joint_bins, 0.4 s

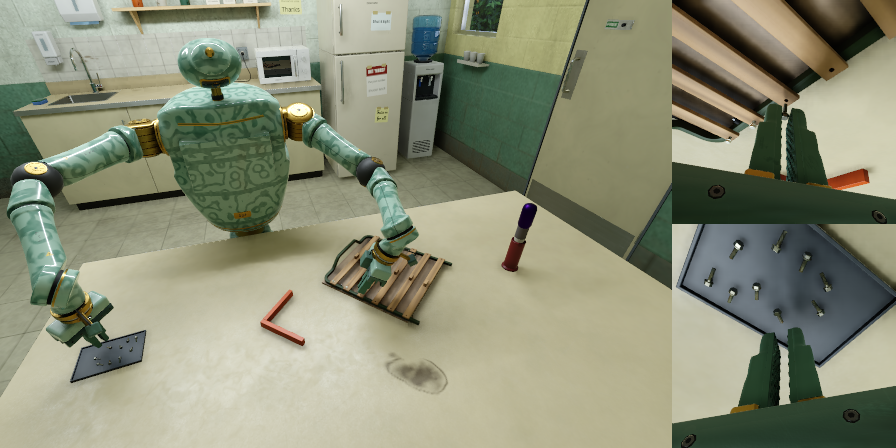R joints 104 40 -125 68 -98 84 -55, 558 -359 40, -16 -6 -99, 80 -59 -9, 9. L joints 72 40 -59 56 126 -110 -63, 580 311 49, -13 -40 -91, 95 -32 0, 6. Torso joints 260. Base. Camera 1193 99 692, -81 19 -55, 25 97 -3

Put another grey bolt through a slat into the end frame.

128 128 128 128 128 128 128 22 127 127 128 127 126 130 126 13 128 128 128 128
